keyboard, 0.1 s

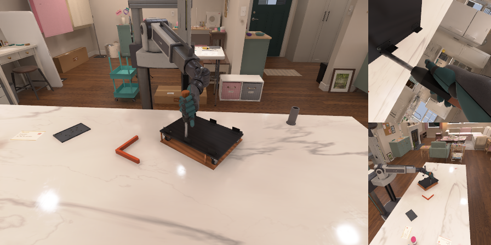R -37 363 668, -85 27 -45, 49 6 -87, 0, tips 66 96 79, 21 40 86, 5 32 79, -11 31 74, -28 38 72. Base. Camera 573, 0 52 86, 100 1 0

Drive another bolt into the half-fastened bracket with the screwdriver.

> a7 r6 i1 q1
